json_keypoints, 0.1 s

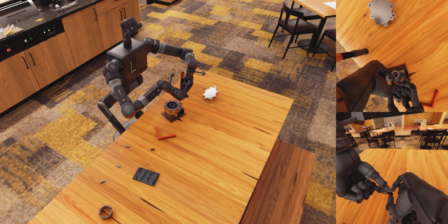R 482 48 172, -3 65 -76, 100 -3 -6, 6, tips 17 31 107, 19 59 108, 6 45 63, -10 43 56, -22 42 51. L 482 68 192, -5 -78 -62, 8 -63 78, 0, tips 15 -36 124, 16 -57 126, 7 -45 64, -10 -42 57, -21 -41 52. Base. Camera 1228 -1264 1383, -42 61 -67, 83 55 -2
{"right": {"points": [485.6, -29.2, 263.8, 469.3, 48.7, 173.0, 495.2, 47.8, 171.3], "thumb": [17.3, 30.9, 107.3], "index": [18.6, 58.6, 108.1], "middle": [6.4, 45.1, 62.8], "ring": [-10.1, 42.7, 56.0], "little": [-21.6, 41.6, 51.1]}, "left": {"points": [488.0, 161.4, 266.8, 483.1, 61.4, 199.8, 481.5, 74.1, 184.1], "thumb": [14.7, -35.5, 124.1], "index": [15.9, -56.7, 125.5], "middle": [6.7, -45.0, 64.3], "ring": [-9.9, -42.1, 57.4], "little": [-21.1, -41.0, 52.4]}, "base": [0.0, 0.0, 0.000]}

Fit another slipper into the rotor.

{"right": {"points": [485.6, -50.2, 278.5, 467.0, 27.7, 187.8, 497.5, 26.7, 185.9], "thumb": [17.3, 28.6, 106.3], "index": [17.7, 64.8, 108.1], "middle": [6.4, 43.0, 70.1], "ring": [-10.1, 40.6, 60.3], "little": [-21.1, 40.0, 55.8]}, "left": {"points": [487.9, 168.4, 272.8, 483.0, 68.5, 205.7, 481.4, 81.0, 190.2], "thumb": [15.2, -43.0, 122.0], "index": [16.9, -48.8, 122.6], "middle": [6.7, -45.0, 64.2], "ring": [-10.0, -42.3, 57.0], "little": [-20.8, -41.0, 52.4]}}
